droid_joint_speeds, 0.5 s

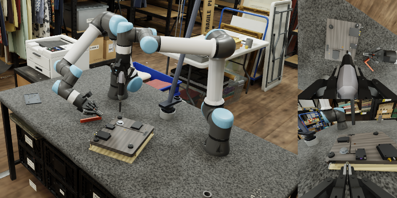R joints -7 20 114 82 44 37, 447 -158 105, -46 78 -43, 88 45 -12, 2. L joints 38 7 81 89 90 68, 407 -21 358, 1 1 -100, 50 -87 0, 32. Camera 1482 1122 1032, -67 -59 -44, -69 72 9

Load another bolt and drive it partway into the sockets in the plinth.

[0.32, 0.16, -0.08, -0.22, -0.44, -0.38, 1.00, 0.00, 0.00, 0.00, 0.00, 0.00, 0.00, 0.74]
